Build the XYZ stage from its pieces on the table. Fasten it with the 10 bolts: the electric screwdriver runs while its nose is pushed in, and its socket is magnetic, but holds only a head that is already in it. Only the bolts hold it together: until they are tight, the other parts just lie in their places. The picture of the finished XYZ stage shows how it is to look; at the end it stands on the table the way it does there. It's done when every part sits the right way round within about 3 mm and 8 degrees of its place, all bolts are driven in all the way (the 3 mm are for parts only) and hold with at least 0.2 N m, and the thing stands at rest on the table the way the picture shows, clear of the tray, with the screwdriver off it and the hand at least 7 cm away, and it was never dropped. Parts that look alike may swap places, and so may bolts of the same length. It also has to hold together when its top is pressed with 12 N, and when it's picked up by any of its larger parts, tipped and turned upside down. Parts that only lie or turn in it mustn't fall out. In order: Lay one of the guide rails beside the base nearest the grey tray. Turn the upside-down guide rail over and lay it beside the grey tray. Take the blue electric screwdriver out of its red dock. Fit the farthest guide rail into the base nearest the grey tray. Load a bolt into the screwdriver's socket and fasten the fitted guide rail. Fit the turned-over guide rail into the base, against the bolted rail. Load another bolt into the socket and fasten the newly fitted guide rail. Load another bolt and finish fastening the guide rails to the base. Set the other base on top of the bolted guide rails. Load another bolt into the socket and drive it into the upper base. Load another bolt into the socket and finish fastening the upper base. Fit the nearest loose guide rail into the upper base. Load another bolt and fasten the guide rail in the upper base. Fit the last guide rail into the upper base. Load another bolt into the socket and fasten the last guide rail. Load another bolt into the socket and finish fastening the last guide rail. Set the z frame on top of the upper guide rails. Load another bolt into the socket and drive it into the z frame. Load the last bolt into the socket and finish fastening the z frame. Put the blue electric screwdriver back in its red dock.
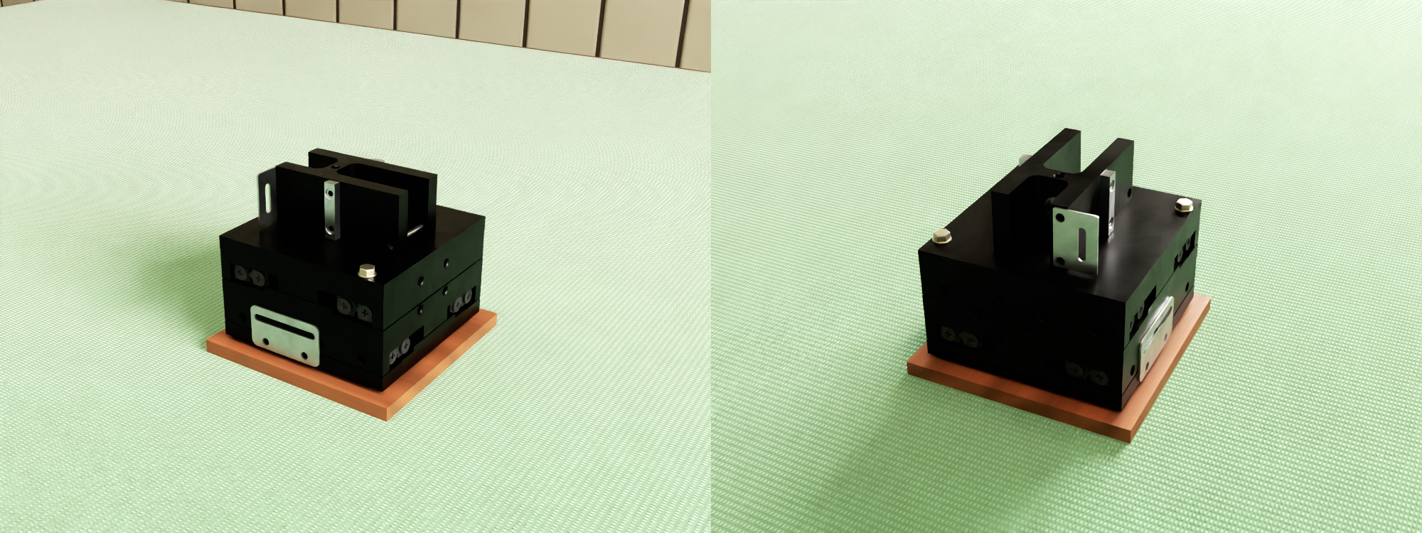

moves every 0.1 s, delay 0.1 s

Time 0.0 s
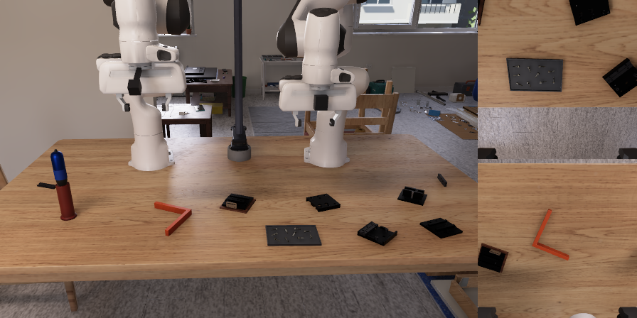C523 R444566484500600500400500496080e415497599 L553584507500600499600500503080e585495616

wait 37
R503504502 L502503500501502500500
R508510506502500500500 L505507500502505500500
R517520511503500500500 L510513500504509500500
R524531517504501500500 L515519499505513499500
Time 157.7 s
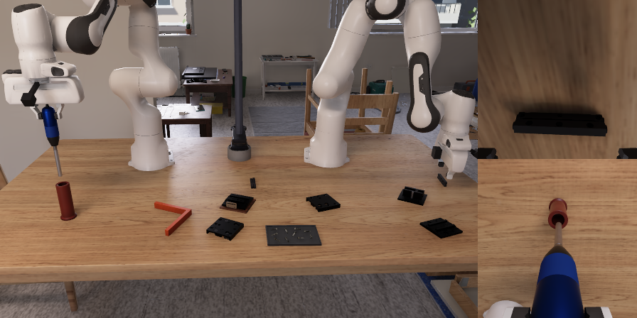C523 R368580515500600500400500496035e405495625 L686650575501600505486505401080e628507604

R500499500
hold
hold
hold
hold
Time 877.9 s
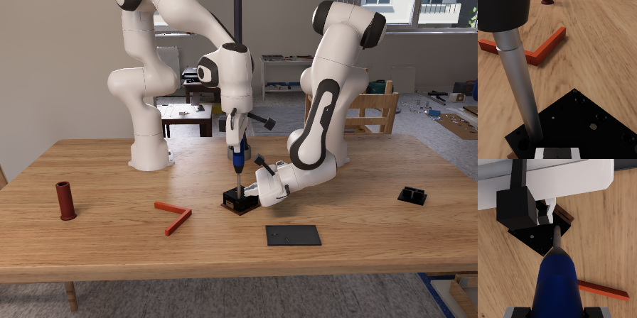C523 R500606522503600504487504401035e426499597 L504646528405532497497500600000e583521565

R499503501
R499500501
R499494500
R500490500
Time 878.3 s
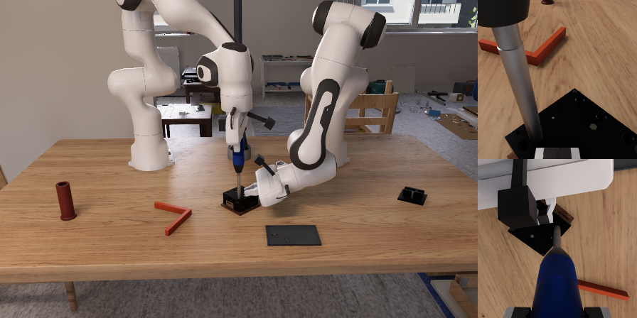C523 R500605522503600503487504401035e426499598 L504646528405532497497500600000e583521565

R500485500
R500482500
R500483500
R499484500
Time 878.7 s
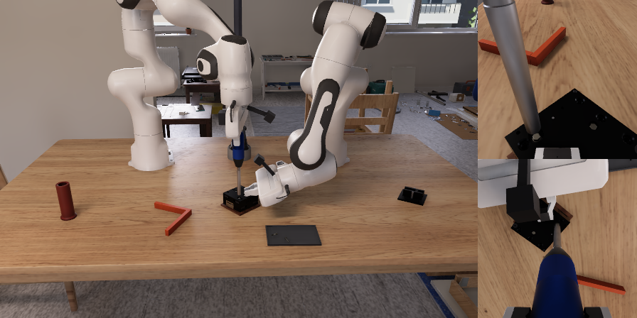C523 R500600522503600503487503401035e425498601 L504646528405532497497500600000e583521565

R500485499 L503501500
R500488499 L506498500
R500493500 L511490500
L515484500500500499540
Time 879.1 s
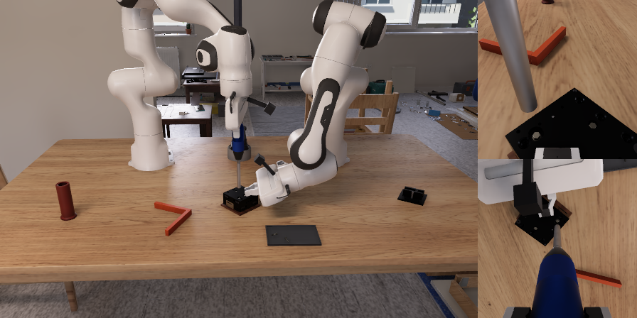C523 R500594522503600503487503401035e424497603 L505645528405532497497500600000e584521565

R501499500 L522484501499501496540
L530488504500503494540
L542493505500505490540
L550499508500507487536
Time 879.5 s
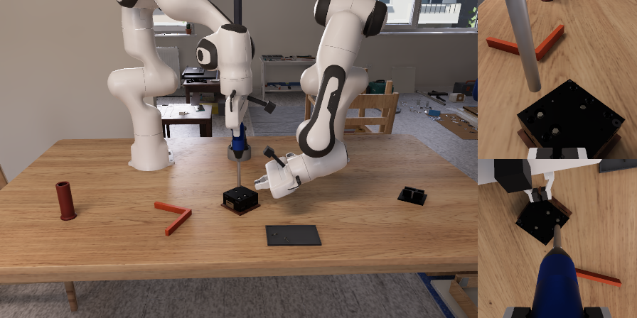C523 R500593522503600503487503401035e424497604 L515639529407537498498501600013e586513573

L554502508499507486500
L554504508499507485500
L554503507499508485500
L554502506499508485500
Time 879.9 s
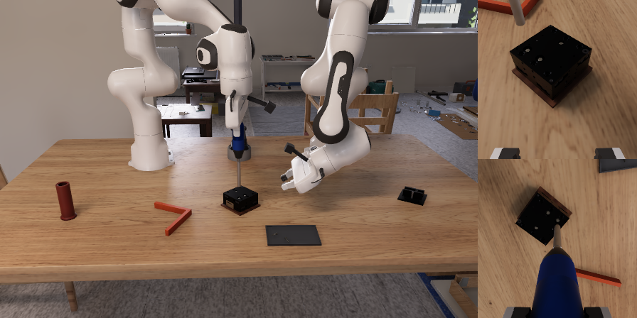C523 R500593522503600503487503401035e424497604 L537640533417555506508501600049e589507582

L555502505498507485500
L554503506498507485500
L556503507497507485500
L556503508497507485500
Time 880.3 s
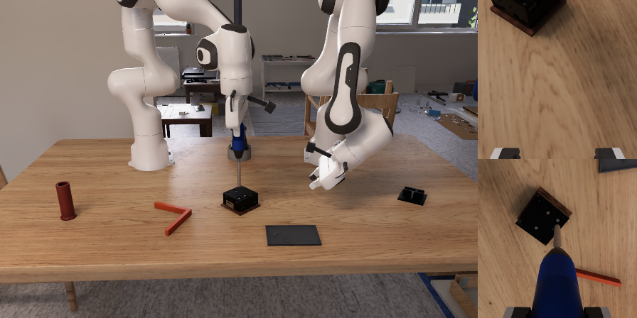C523 R500593522503600503487503401035e424497604 L560640535431571512518501598049e592503590

L557502507497507485500
L557502506496508485500
L556501505496508485500
L555501505496507485500
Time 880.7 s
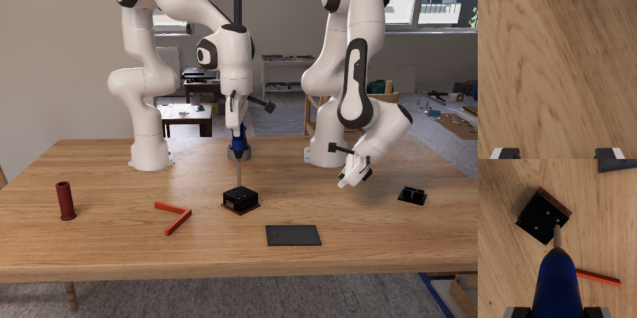C523 R500593522503600503487503401035e424497604 L585641538449585514529501596049e595500595

L555501506495507485500
L556501506494507485500
L556501506494507486500
L556502507494507486500
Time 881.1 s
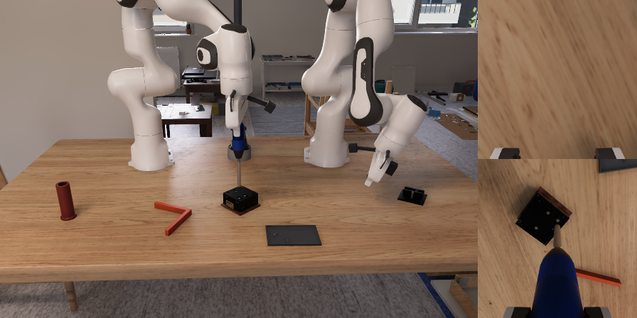C523 R500593522503600503487503401035e424497604 L608641541469594512539501592049e598499599

L556502507494506486500
L555503505493506486500
L551505504493506487500
L544507505494506489500
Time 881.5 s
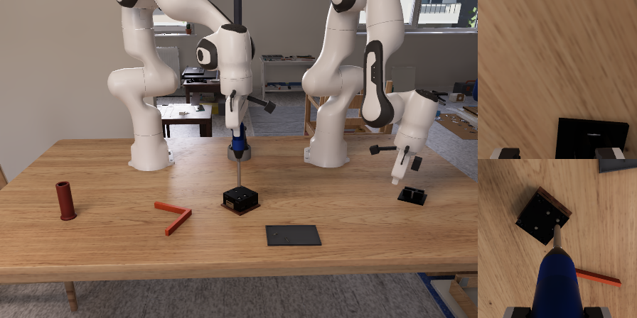C523 R500593522503600503487503401035e424497604 L632642543489599505548501588049e602499600

L531511503496504492500
L516516502498502495500
L505514500
R500499500 L501507500
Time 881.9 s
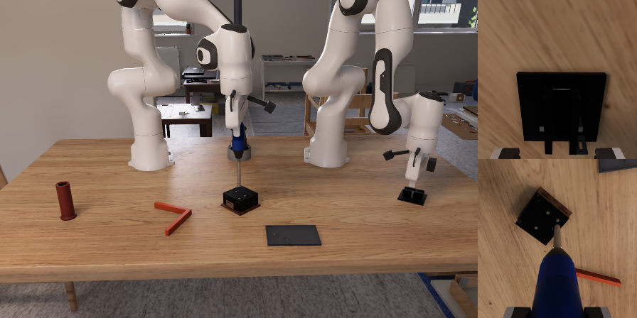C523 R500593522503600503487503401035e424497604 L646646545500600500553501585049e607502595

L500502500
hold
hold
hold
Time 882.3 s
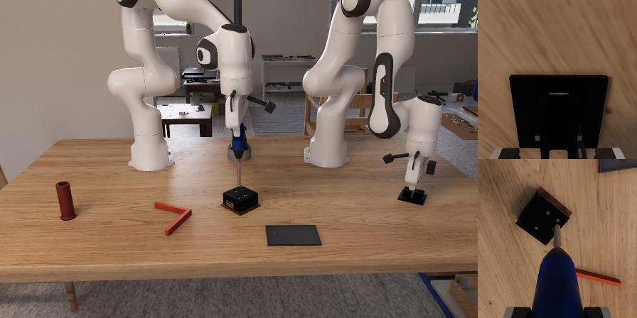C523 R500593522503600503487503401035e424497604 L646648545501600499553500585049e608503593

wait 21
L500501500
L501502500
L501504500
L501505500
L500505500
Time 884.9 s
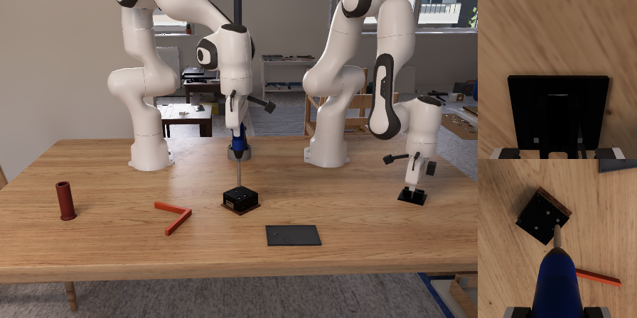C523 R500593522503600503487503401035e424497604 L646649545501600499553500585049e608504592

L500505500
L500505500
L501504501
L501503500
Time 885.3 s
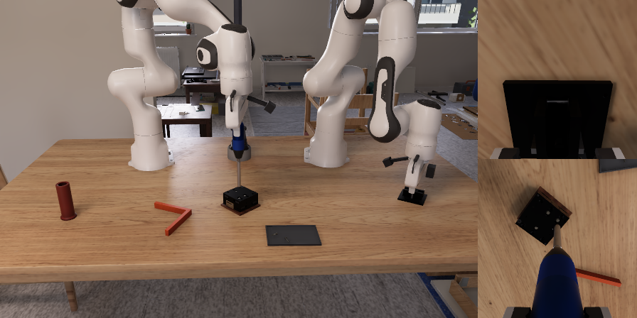C523 R500593522503600503487503401035e424497604 L646652545501600499553500585049e609505590

L500503500
L500504500
L500504500
L500505500
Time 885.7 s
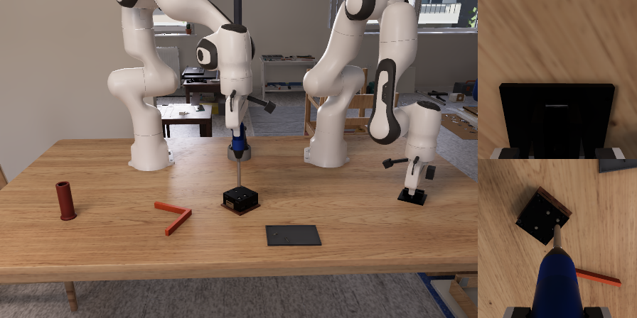C523 R500593522503600503487503401035e424497604 L646653545501600499553500585049e610506588

L500505500
L500505500
L500504500
hold
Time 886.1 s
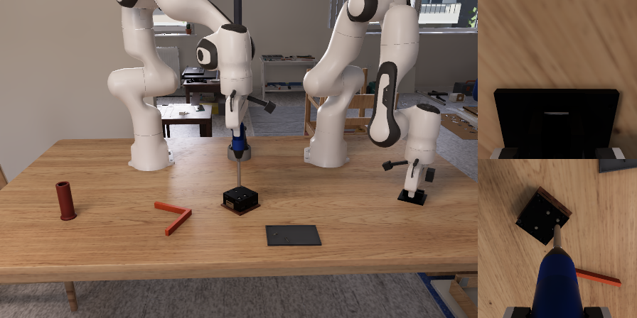C523 R500593522503600503487503401035e424497604 L646655545501600499553500585049e612507587

L500502500
hold
L500501501
hold
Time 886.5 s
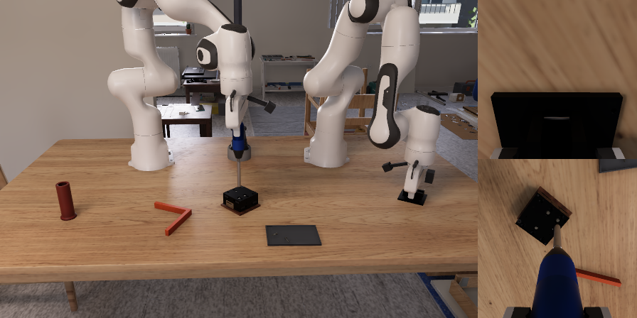C523 R500593522503600503487503401035e424497604 L646656545501600499553500585049e612508586

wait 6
L500500500500500500477
hold
hold
hold
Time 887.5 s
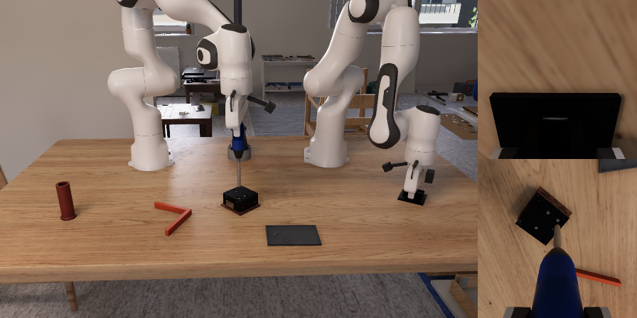C523 R500593522503600503487503401035e424497604 L646656545501600499553500585047e612508586

hold
hold
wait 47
R496499500 L500499500
R488498500 L500496500
